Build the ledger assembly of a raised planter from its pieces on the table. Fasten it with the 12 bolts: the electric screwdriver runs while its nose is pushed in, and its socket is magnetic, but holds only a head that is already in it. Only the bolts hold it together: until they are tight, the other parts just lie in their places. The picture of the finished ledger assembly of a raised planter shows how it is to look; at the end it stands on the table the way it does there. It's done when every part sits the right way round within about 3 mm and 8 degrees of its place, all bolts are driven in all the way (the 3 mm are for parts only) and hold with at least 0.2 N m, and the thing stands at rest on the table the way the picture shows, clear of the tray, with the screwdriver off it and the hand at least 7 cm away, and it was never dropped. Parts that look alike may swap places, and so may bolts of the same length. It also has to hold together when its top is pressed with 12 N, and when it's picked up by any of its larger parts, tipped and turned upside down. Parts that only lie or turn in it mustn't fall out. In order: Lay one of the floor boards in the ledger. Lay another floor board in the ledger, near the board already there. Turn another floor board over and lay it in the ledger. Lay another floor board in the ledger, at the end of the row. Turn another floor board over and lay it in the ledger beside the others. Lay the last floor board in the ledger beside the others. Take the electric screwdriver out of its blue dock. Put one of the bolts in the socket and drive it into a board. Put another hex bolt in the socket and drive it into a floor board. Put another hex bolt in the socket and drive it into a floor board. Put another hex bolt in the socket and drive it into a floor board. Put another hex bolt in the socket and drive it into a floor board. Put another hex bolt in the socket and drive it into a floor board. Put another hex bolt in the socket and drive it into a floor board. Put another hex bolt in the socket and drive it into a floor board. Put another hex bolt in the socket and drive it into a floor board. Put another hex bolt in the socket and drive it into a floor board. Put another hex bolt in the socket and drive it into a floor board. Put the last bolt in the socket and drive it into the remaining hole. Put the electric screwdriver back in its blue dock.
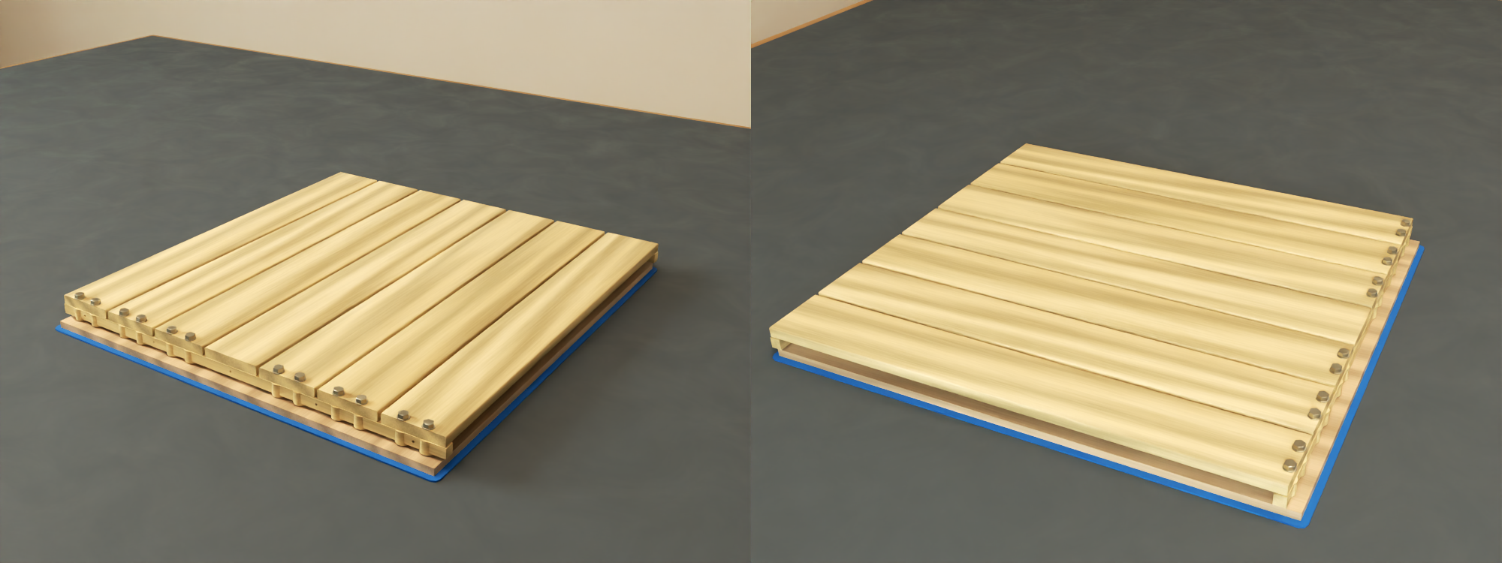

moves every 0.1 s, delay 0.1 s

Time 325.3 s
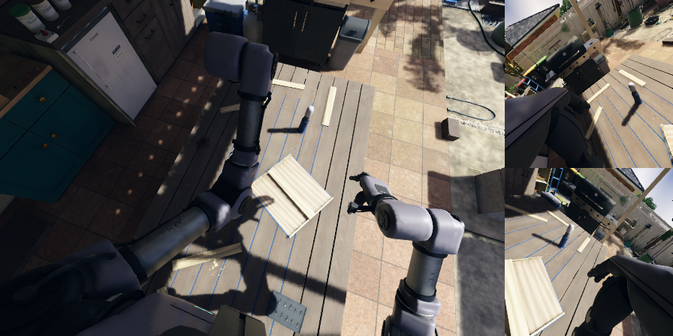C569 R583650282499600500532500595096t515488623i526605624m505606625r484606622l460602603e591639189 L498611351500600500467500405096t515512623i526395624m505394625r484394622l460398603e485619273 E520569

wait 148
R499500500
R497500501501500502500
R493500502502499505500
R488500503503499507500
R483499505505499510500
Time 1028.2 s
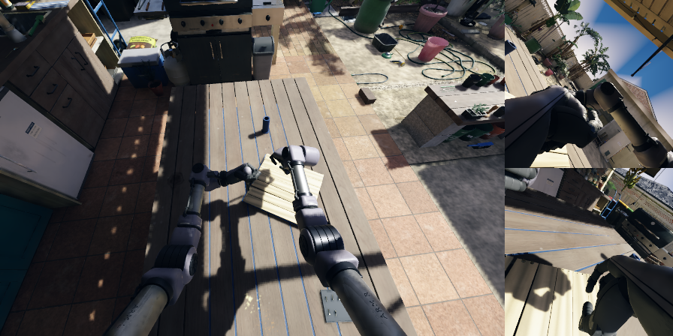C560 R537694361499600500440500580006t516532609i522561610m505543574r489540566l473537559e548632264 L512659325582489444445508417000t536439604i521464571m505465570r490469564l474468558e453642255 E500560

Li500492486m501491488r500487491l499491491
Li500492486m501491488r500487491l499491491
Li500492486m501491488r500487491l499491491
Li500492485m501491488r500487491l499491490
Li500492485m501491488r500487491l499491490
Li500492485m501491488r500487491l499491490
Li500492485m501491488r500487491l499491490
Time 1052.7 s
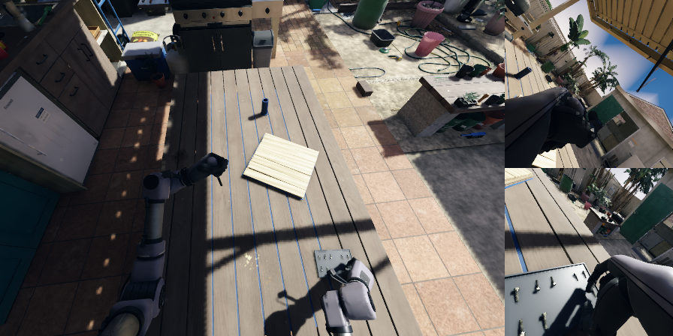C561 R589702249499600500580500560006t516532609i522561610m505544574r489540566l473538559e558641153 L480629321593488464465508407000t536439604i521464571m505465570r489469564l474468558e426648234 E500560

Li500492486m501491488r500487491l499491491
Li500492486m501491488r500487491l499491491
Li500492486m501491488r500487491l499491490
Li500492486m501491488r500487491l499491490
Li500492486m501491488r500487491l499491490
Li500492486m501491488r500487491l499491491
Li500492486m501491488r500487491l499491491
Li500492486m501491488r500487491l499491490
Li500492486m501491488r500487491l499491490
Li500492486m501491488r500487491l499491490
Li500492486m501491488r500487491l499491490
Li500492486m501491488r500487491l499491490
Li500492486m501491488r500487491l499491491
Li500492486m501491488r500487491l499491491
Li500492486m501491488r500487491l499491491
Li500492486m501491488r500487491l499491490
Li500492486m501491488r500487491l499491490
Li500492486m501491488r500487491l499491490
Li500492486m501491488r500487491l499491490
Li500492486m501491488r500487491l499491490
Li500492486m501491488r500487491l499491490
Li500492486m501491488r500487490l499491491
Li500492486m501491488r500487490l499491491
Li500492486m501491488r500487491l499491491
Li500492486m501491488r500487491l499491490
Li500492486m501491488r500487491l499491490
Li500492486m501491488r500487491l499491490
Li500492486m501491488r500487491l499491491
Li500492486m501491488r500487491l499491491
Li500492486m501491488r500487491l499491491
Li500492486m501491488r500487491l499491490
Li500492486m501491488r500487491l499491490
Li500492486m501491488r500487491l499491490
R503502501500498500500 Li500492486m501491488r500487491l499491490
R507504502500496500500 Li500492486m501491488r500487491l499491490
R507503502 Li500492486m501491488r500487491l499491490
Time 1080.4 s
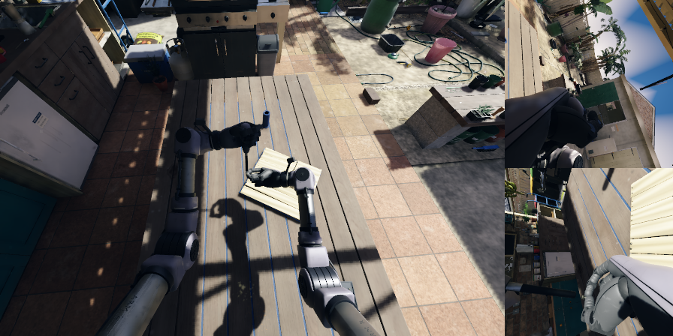C560 R495657328404485475472570566000t516541608i521552609m505544566r488541558l472539554e546645240 L508607338581470450443479420000t536439604i521464570m505465570r489469564l474468558e452631260 E500560

Li500492486m501492489r500487491l499491491
Li500492486m501492489r500487491l499491490
Li500492486m501492488r500487491l499491490
Li500492486m501492488r500487491l499491490
Li500492486m501492489r500487491l499491491
Li500492486m501492489r500487491l499491491
Li500492486m501492489r500487491l499491491
Li500492486m501492488r500487491l499491490
Li500492486m501492488r500487491l499491490
Li500492486m501492489r500487491l499491490
Li500492486m501492489r500487491l499491491
Li500492486m501492489r500487491l499491491
Li500492486m501492489r500487490l499491491
Li500492486m501492488r500487490l499491490
Li500492486m501492488r500487491l499491490
Li500492486m501492489r500487491l499491490
Li500492486m501491489r500487491l499491491
Li500492486m501491489r500487491l499491491
Li500492486m501492489r500487491l499491491
Li500492486m501492488r500487491l499491490
Li500492486m501492488r500487491l499491490
Li500492486m501492488r500487491l499491490
Li500492486m501492488r500487491l499491491
Li500492486m501492488r500487491l499491491
Li500492486m501492488r500487491l499491491
Li500492486m501492488r500487491l499491490
Li500492486m501492488r500487491l499491490
Li500492486m501492489r500487491l499491490
Li500492486m501492489r500487491l499491491
Li500492486m501492489r500487491l499491491
Li500492486m501492488r500487491l499491491
Li500492486m501492488r500487491l499491490
Li500492486m501492488r500487491l499491490
Li500492486m501492489r500487491l499491490
Li500492486m501492489r500487491l499491491
Li500492486m501492489r500487491l499491491
Li500492486m501492489r500487491l499491491
Li500492486m501492488r500487491l499491491
Li500492486m501492488r500487491l499491490
Li500492486m501492488r500487491l499491490
Li500492486m501492489r500487491l499491490
Li500492486m501492489r500487491l499491491
Li500492486m501492489r500487491l499491491
Li500492486m501492488r500487491l499491491
R500499500 Li500492486m501492488r500487491l499491490
R500497501 Li500492486m501492488r500487491l499491490
R500495503 Li500492486m501492489r500487491l499491490
R500494504 Li500492486m501492489r500487491l499491491
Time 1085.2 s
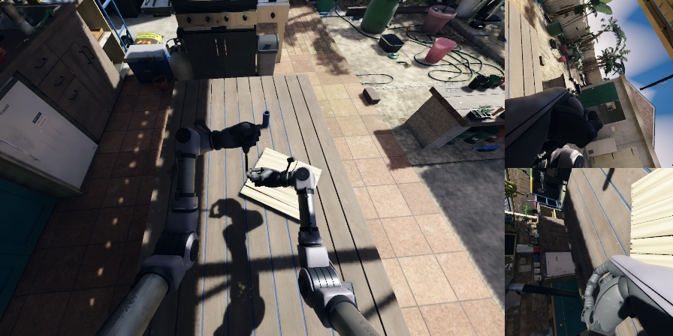C560 R495655328404485475472570566000t516541608i521552609m505544566r488541558l472539554e546645241 L508607338581470450443479420000t536439604i521464570m505465570r489469564l474468558e452631260 E500560

R500495503 Li500492486m501492489r500487491l499491491
R500497502 Li500492486m501492488r500487491l499491491
Li500492486m501492488r500487491l499491490
Li500492486m501492488r500487491l499491490
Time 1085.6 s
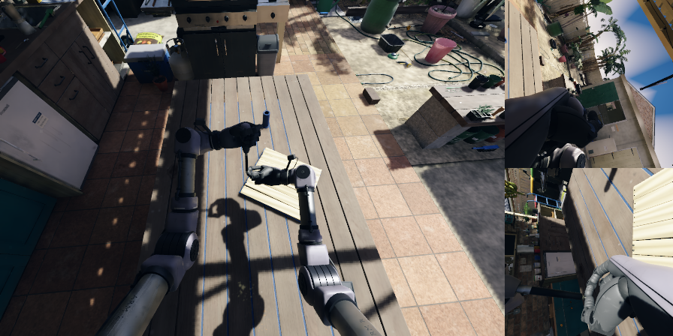C560 R495654329404485475472570566000t516541608i521552609m505544566r488541558l472539554e546644241 L508607338581470450443479420000t536439604i521464570m505465570r489469564l474468558e452631260 E500560

Li500492486m501492489r500487491l499491490
Li500492486m501492489r500487491l499491491
Li500492486m501492489r500487491l499491491
Li500492486m501492488r500487491l499491491
Li500492486m501492488r500487491l499491490
Li500492486m501492488r500487491l499491490
Li500492486m501492489r500487491l499491490
Li500492486m501492489r500487491l499491491
Li500492486m501492489r500487491l499491491
R500499500 Li500492486m501492489r500487491l499491491
R500497501 Li500492486m501492488r500487491l499491490
R500497501 Li500492486m501492488r500487491l499491490
R500498501 Li500492486m501492488r500487491l499491490
Li500492486m501492489r500487491l499491491
